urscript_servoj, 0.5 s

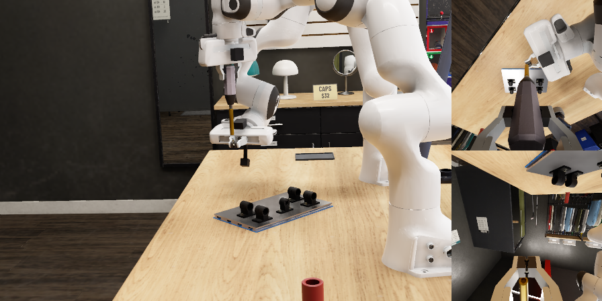R joints -6 15 10 143 102 71 -159, 518 -157 175, 24 95 -18, -97 24 1, 3. L joints 67 27 -26 76 11 79 -2, 525 -152 387, 1 -1 -100, -70 -72 0, 33. Camera 285 1829 600, 13 -97 -22, -99 -12 -5
servoj([-0.1103, 0.2644, 0.1810, 2.4983, 1.7748, 1.2395, -2.7682]) # right
rq_move(246) # right
servoj([1.1662, 0.4718, -0.4452, 1.3199, 0.1988, 1.3837, -0.0403]) # left
rq_move(151) # left

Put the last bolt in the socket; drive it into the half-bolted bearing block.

rq_move(255) # right
servoj([1.1753, 0.4509, -0.4446, 1.3715, 0.1913, 1.3518, -0.0391]) # left
rq_move(183) # left
